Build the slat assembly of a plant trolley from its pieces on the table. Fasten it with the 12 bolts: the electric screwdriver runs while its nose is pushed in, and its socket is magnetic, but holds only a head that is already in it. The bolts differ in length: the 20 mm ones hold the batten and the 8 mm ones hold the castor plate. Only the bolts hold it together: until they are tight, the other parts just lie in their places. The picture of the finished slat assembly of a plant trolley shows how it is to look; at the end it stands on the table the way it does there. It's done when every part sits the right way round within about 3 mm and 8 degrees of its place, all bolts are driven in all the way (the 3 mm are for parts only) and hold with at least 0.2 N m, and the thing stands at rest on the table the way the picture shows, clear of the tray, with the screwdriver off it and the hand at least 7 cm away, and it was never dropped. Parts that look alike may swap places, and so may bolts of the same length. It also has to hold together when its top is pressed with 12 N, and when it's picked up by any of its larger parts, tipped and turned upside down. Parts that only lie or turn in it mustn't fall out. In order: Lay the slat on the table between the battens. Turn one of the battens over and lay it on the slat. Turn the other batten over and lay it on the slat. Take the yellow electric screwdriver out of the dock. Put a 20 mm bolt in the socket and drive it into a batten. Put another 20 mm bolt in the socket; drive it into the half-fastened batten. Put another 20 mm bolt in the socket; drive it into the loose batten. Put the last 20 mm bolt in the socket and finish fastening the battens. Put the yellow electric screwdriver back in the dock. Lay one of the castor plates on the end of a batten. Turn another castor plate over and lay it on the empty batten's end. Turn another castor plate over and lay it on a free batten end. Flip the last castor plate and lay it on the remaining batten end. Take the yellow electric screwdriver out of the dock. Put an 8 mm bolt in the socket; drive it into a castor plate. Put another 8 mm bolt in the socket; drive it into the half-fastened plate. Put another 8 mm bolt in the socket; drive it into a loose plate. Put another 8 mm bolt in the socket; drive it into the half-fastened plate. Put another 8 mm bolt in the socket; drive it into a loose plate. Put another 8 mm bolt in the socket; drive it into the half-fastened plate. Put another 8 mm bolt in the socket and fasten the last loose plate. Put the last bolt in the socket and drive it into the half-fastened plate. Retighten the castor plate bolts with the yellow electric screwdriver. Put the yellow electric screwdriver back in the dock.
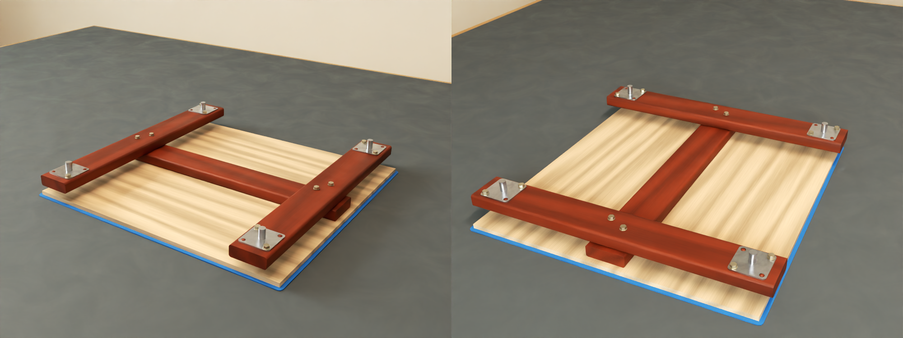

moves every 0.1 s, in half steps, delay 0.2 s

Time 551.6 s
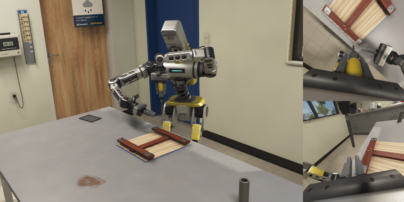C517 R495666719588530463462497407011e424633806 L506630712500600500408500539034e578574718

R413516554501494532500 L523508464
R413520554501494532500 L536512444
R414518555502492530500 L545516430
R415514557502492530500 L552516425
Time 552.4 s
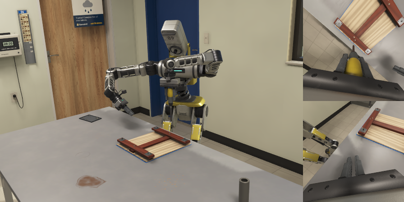C517 R455673745567569472477483404011e418619829 L521636691500600500408500539034e589579714

R410516556505490531500 L556520420
R409514559504490529500 L554520421
R410514556506488528500 L551520428
R410516553507488530500 L548522433
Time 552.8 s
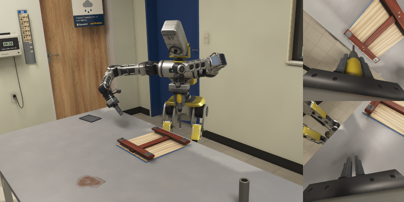C517 R436676757552583478488482402011e419615837 L533640674500600500408500539034e594584712

R410514553507488530500 L533524454
R408514554507488530500 L515524477
R410512556508488529500 L503516493
R411510557508488529500
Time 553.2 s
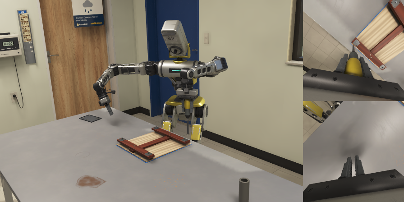C517 R417679768534593486501485401011e420613843 L541646662500600500408500539034e595589710

R412508559508488529500
R410508560510488530500
R412512556510488527500
R420520553509488523500
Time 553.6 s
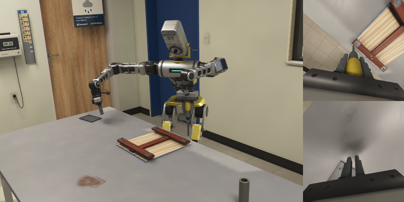C517 R398681781515599494512492401011e421612847 L541647661500600499408500539034e595590709

R445526537507492517500
R476528518
R494522505
hold
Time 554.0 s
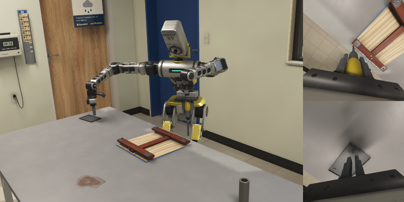C517 R384686790501600500519500402011e422612848 L541647661500600499408500539034e595590709

hold
hold
hold
hold
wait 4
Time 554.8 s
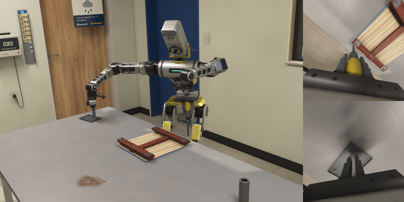C517 R383688791501600500519500402011e421612848 L541647661500600499408500539034e595590709

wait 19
L498502497
L496506491
L496510491
L496512495
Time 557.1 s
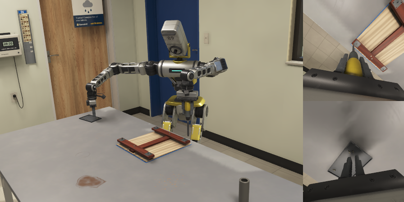C517 R383688791501600500519500402011e421612848 L541648661500600499408500539034e595590709

L499510498
L500506500
L500504500
L501506502
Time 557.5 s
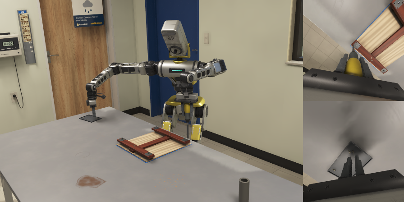C517 R383688791501600500519500402011e421612848 L540650659500600499408500539034e593592709

L501506502
L500508500
L498508501
L500510500
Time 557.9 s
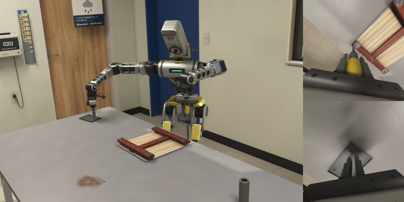C517 R383688791501600500519500402011e421612848 L540651660500600499408500539034e594593709

L499510498501500502500
hold
hold
hold
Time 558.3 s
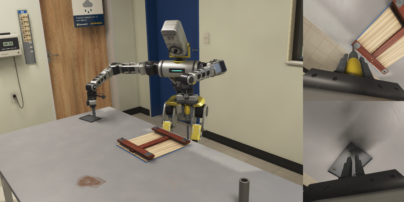C517 R383688791501600500519500402011e421612848 L540652659499600500408499538034e593593709

L502506499
L503506500
L501506502
L498506501
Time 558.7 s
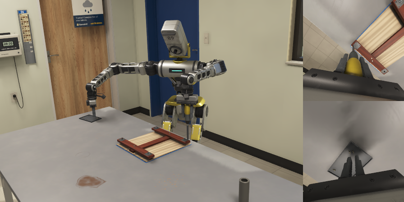C517 R383688791501600500519500402011e421612848 L540652659499600500408499539034e593593709

hold
L499506498
hold
hold
